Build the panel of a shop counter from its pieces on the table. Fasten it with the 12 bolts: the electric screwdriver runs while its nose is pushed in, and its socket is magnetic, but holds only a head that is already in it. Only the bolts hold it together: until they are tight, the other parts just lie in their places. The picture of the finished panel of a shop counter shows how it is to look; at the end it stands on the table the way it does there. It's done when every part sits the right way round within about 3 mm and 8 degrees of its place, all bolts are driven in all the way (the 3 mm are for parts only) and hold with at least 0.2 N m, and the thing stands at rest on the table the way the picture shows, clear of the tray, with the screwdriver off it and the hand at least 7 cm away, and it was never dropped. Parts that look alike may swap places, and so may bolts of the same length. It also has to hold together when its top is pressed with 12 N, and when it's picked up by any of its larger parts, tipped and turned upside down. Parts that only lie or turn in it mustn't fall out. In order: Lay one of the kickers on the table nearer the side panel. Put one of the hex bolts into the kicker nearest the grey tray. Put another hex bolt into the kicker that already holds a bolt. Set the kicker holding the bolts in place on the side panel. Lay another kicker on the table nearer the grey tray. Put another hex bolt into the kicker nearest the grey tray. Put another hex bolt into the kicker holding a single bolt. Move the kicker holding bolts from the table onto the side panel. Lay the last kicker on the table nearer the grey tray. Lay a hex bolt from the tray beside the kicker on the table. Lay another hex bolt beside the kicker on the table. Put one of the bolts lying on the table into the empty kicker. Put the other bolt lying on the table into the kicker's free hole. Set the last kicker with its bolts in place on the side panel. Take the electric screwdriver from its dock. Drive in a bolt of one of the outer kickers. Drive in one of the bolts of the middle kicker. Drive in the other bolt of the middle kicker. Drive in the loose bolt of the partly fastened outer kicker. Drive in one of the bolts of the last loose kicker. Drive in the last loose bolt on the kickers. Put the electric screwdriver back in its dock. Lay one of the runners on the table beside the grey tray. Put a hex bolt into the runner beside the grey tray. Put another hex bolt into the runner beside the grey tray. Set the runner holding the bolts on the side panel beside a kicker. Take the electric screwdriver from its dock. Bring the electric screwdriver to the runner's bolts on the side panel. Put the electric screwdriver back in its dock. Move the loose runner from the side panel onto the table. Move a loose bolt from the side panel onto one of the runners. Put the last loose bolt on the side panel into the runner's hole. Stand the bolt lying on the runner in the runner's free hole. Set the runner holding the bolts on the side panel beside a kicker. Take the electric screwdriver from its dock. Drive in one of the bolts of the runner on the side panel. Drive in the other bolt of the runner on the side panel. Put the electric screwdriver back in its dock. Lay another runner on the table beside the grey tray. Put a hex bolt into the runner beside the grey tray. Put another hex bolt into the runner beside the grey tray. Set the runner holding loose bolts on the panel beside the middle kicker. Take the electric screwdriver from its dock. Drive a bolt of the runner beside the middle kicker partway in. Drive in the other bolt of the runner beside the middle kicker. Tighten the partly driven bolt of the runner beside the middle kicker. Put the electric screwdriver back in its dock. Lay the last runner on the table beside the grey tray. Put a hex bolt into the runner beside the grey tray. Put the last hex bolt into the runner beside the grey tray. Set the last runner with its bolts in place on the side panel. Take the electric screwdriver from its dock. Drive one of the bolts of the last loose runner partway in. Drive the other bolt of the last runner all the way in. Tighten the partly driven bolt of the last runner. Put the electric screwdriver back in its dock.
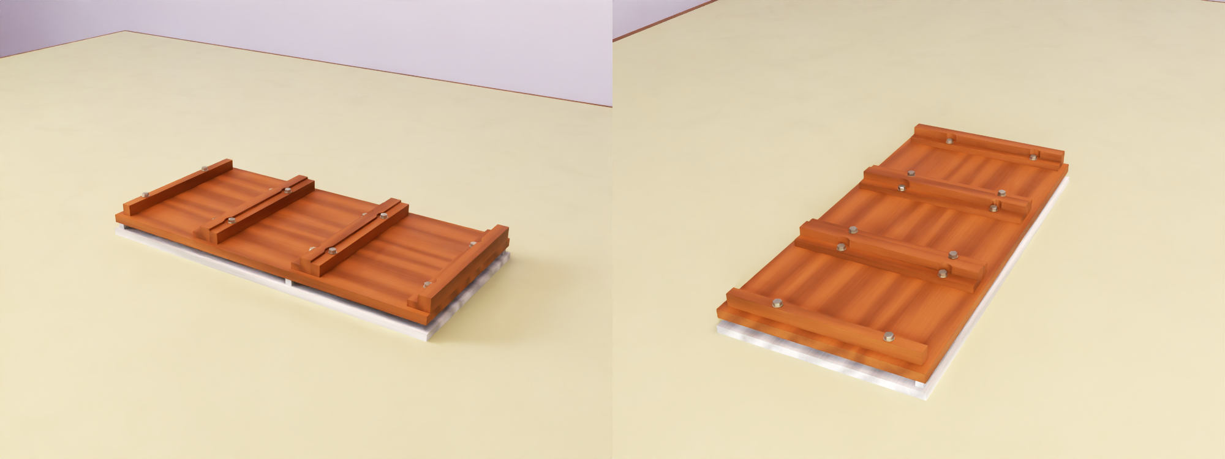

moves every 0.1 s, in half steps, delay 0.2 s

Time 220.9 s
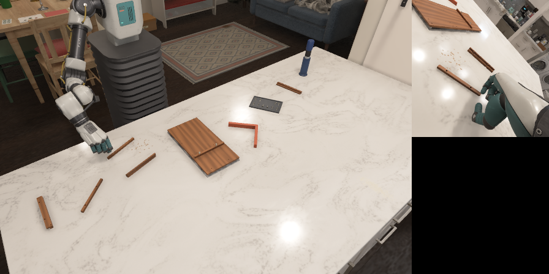C542 R394702453499600500582500443013t517527606i517566608m506544574r490540566l479539559e345669538

R535504523497504495500t500503499
R547508531495506494500i500498499m500500497r500500497
R555516534495506494500t500502500i500498500m500500497r500500497l500500498
R554520530495506494500m500500497r500500497l500500498
R541520523497504495500t500502499i500498500m500500497r500500497l500500498
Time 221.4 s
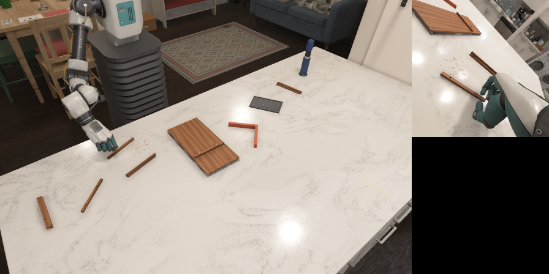C542 R402704458503600497581496441006t517532605i518562606m506544571r490540562l479539556e349674544

R525520517497504495500t500498501i500502501m500500505r500500505l500500504
R511516510r499501505
R505512506i500502501
R503512505r500500502
R503512505t502497503
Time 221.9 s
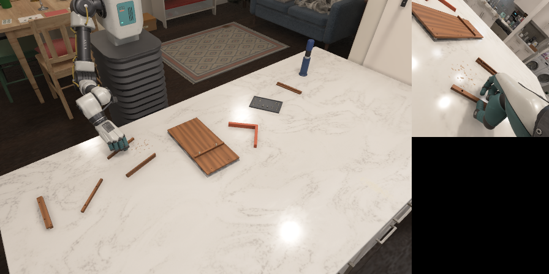C542 R409708461507600495578491438005t516533604i518563607m507544573r490540565l479539559e353677548

hold
Rt502501504i500496500
hold
Rt501502504i500496501
R504512503i500496500
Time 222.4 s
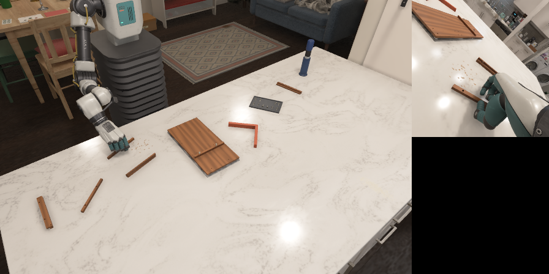C542 R409708462507600494578491438003t516534603i518560607m507544574r490540566l479539559e353677548

Rt502501503i501495500
Rt502501503i501495500
Rt502497503i501495500
Rt502498503i500499500
Rt502501502i500498498m500500498r500500498l500500499
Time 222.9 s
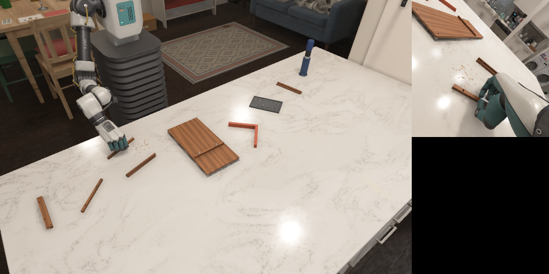C542 R409708462507600494578491438000t516536603i519554608m507544574r490540566l479539559e353677548

Rt502503502i500497498m500500497r500500497l500500497
Rm500500497
Rm500500497r500500497l501500497
Rm500500497r500500497
Rm500500497l500501498
Rm500500497r500500497l500500498
